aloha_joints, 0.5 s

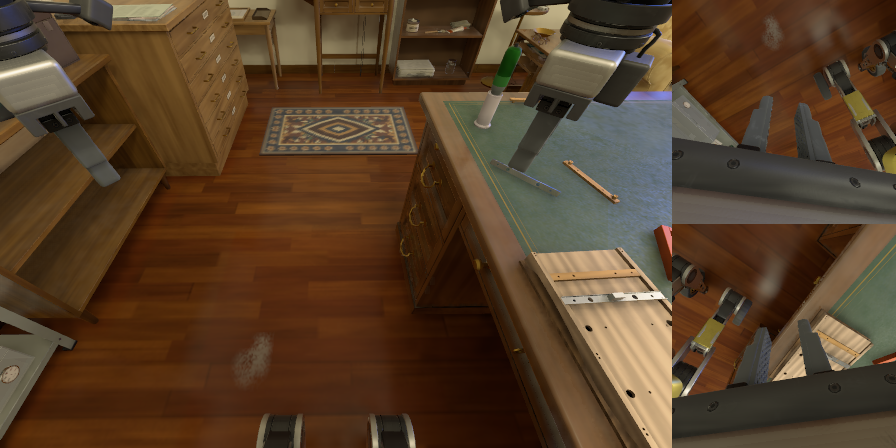R joints 133 51 -120 109 -65 87 3, 402 -232 257, 1 -1 -100, 75 -67 1, 30. L joints 103 65 -81 115 -76 106 11, 374 275 256, 0 0 -100, -67 -74 0, 25. Torso joints 351. Base. Head 0 50. Camera 117 1 460, 64 0 -77, 0 -100 0
[1.798, 1.126, -1.421, 2.004, -1.327, 1.847, 0.184, 0.23, 2.315, 0.892, -2.095, 1.910, -1.129, 1.513, 0.045, 0.27, 0.351, 0.000, 0.000, 0.000, 0.001, 0.872]

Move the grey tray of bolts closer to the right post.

[1.788, 1.051, -1.421, 1.964, -1.335, 1.837, 0.175, 0.22, 2.344, 0.966, -2.108, 1.952, -1.147, 1.542, 0.074, 0.27, 0.351, 0.000, 0.000, 0.024, 0.001, 0.870]
